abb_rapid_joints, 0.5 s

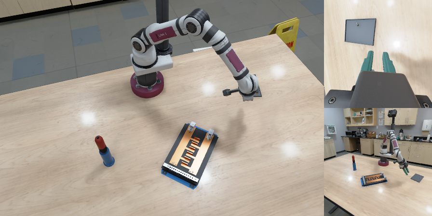R joints -39 47 85 22 66 -75, 279 393 100, -35 41 -84, 85 -23 -47, 20. Camera 839 -153 972, -57 15 -81, 29 96 -2
MoveAbsJ [-39.0,47.3,85.0,22.3,66.1,-74.8], vmax, fine, tool0;
g_MoveTo 20.2;

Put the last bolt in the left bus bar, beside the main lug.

MoveAbsJ [-53.4,47.4,86.9,32.3,51.1,-101.1], vmax, fine, tool0;
g_MoveTo 17.7;
